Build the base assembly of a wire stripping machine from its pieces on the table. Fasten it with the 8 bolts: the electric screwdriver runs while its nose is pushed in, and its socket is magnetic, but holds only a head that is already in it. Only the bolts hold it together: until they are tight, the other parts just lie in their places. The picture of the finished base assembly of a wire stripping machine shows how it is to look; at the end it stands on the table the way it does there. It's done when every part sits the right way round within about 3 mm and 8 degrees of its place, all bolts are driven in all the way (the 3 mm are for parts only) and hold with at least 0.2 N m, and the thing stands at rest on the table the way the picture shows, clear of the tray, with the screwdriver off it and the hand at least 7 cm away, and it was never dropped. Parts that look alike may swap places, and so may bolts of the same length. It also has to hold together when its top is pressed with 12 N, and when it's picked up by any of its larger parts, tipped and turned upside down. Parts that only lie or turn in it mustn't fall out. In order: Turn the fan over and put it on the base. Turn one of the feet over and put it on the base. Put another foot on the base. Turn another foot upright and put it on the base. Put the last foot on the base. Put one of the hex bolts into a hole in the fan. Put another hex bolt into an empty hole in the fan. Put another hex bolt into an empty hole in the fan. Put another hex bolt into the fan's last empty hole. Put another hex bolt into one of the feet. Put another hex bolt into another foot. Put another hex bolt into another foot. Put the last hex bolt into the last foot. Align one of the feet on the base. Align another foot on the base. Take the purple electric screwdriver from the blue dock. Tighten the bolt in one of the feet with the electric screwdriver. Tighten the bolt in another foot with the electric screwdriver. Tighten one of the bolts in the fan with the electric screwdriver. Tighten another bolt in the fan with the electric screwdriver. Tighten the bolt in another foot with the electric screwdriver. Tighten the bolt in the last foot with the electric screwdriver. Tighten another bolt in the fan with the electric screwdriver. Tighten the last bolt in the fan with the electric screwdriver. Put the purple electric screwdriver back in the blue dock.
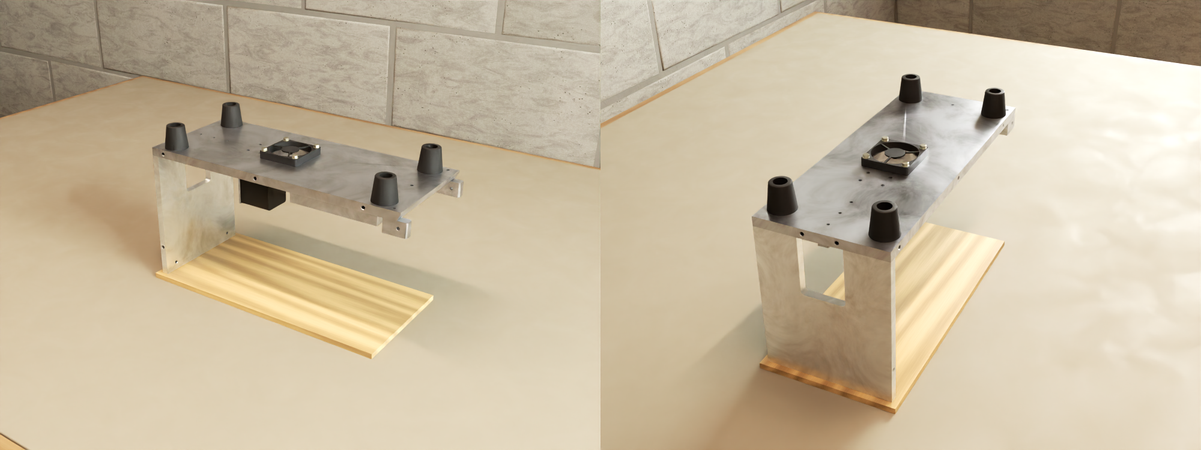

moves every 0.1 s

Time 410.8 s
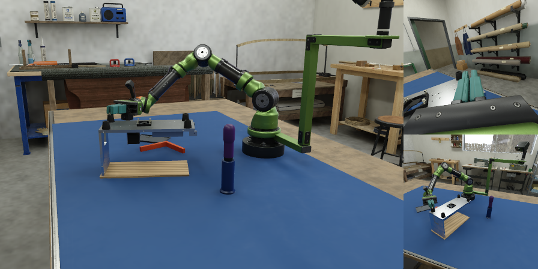C515 R423565562462490408408499539006e504523633

R501500500500500501500
hold
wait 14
R500500499501500501500
hold
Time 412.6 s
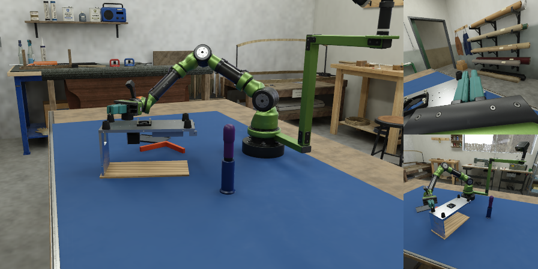C515 R424565562462490408408498539006e504523633

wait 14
R500500500500500500515
R500500500500500500508
hold
hold
hold
